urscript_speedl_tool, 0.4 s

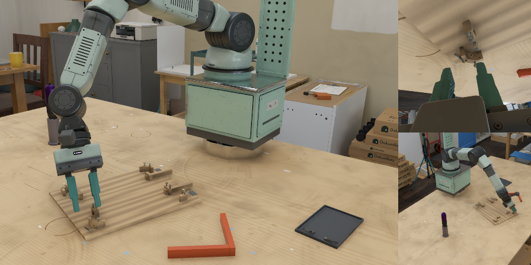R -229 427 758, 25 85 -46, 93 -7 37, 33. Camera 485, 1 33 95, 100 -2 0

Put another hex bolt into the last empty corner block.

speedl(in_tool([-0.006, -0.020, 0.006, -0.45, 0.41, -0.97]), a=5)
rq_move(166)
